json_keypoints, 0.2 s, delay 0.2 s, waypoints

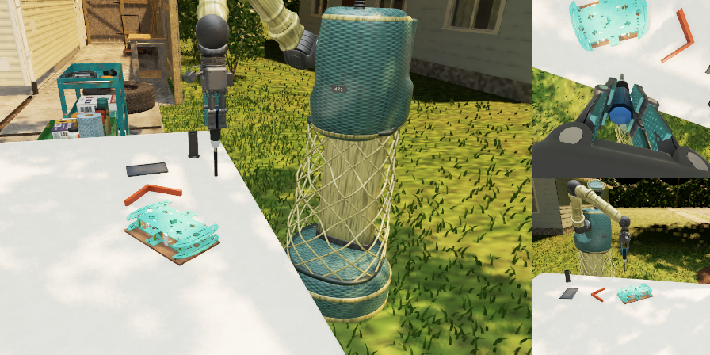R 794 -152 294, 0 0 -100, -65 -76 0, 26. Base. Camera 1685 487 599, -81 -43 -40, -48 88 3
{"arm": {"points": [793.9, -152.9, 414.2, 808.5, -135.0, 294.2, 778.7, -169.8, 294.1]}, "base": [0.0, 0.0, 0.000]}

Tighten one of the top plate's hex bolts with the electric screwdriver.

{"arm": {"points": [850.7, -161.1, 411.3, 856.8, -153.1, 291.3, 844.0, -168.5, 291.3]}}
